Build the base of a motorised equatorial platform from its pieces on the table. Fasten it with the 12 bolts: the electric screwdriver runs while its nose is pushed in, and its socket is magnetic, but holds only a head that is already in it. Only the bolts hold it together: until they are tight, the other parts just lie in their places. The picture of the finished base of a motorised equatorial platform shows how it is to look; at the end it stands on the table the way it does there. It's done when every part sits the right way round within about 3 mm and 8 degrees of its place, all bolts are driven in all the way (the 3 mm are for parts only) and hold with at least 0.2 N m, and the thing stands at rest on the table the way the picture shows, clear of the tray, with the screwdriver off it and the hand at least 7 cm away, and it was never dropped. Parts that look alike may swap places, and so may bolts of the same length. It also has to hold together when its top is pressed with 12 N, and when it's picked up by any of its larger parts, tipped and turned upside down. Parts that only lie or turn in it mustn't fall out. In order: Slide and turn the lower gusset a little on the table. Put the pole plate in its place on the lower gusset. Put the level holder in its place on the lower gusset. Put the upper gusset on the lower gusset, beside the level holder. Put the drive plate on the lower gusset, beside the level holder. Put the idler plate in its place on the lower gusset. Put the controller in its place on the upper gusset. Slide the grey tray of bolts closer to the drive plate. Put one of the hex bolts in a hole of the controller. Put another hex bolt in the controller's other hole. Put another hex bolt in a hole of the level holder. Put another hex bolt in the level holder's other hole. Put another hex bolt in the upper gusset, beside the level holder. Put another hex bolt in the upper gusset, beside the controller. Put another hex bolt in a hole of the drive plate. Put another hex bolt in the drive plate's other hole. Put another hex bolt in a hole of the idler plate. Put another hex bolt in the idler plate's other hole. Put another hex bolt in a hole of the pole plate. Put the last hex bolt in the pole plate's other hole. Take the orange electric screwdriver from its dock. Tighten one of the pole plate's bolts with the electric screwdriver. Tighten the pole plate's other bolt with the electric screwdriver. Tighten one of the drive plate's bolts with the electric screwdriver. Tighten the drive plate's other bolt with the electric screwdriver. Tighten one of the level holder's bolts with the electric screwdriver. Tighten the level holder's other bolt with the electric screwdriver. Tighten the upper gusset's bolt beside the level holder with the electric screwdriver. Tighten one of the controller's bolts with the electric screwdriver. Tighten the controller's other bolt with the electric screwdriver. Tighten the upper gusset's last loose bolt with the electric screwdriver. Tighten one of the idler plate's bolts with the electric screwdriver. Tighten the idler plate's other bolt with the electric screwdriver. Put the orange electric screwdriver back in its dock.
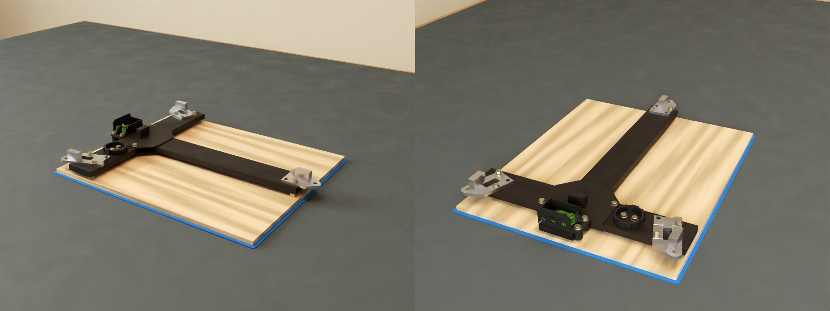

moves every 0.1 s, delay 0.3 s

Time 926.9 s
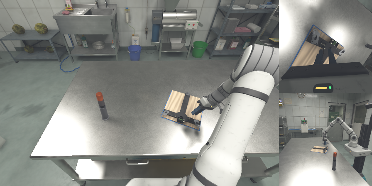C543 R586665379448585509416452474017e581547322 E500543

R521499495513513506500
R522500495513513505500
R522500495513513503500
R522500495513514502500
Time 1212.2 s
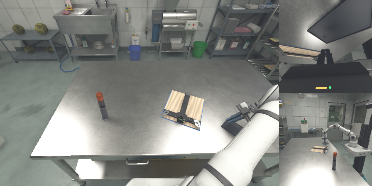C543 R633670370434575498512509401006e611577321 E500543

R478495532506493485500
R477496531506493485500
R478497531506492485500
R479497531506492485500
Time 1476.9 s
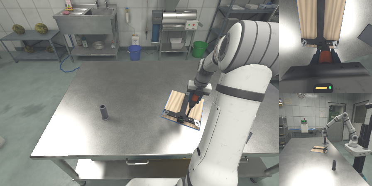C543 R579643383499600499596500473036e555529312 E500543

hold
hold
hold
hold
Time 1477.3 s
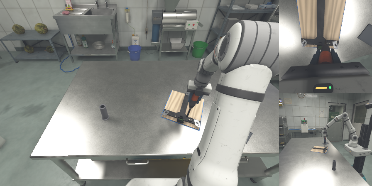C543 R579643383499600499596500473036e555529312 E500543

hold
hold
hold
hold
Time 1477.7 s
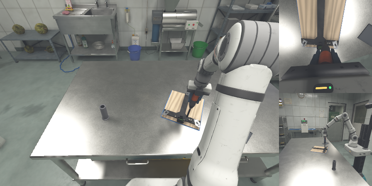C543 R579643383499600499596500473036e555529312 E500543

hold
hold
hold
hold
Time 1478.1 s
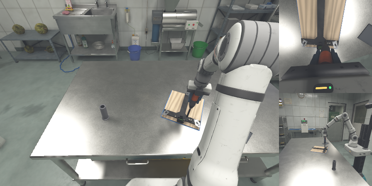C543 R579643383499600499596500473036e555529312 E500543

hold
hold
hold
hold
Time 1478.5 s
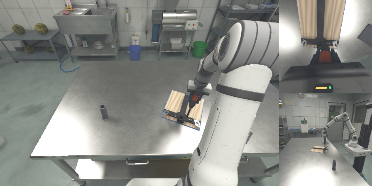C543 R579643383499600499596500473036e555529312 E500543

hold
hold
hold
hold
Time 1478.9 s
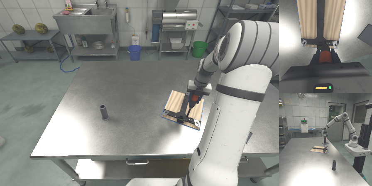C543 R579643383499600499596500473036e555529312 E500543

hold
hold
hold
hold
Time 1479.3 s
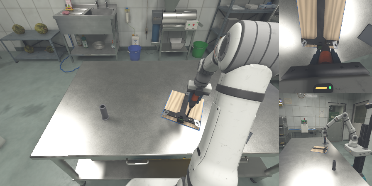C543 R579643383499600499596500473036e555529312 E500543

hold
hold
hold
hold
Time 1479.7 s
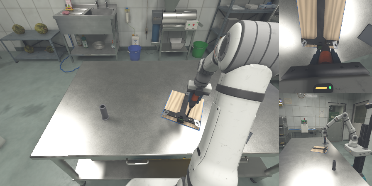C543 R579643383499600499596500473036e555529312 E500543

hold
hold
hold
hold
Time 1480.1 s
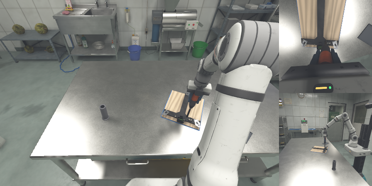C543 R579643383499600499596500473036e555529312 E500543

hold
hold
hold
hold
